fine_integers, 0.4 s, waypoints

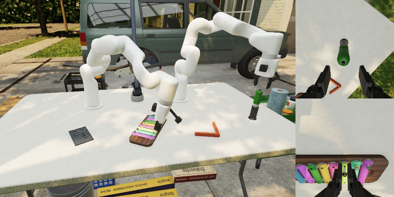R 490 55 820, -11 -19 -98, 85 -52 0, 10. L 424 694 999, 0 0 -100, 87 50 0, 60. Camera 1308 -145 1360, -90 16 -41, 17 99 0
49020,5501,82032,26338,14692,-2892,1049,42436,69442,99910,-15776,-27164,-18,5982

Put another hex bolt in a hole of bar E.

48873,5207,81755,26346,14698,-2902,0,42444,69444,99909,-15776,-27164,-14,5982
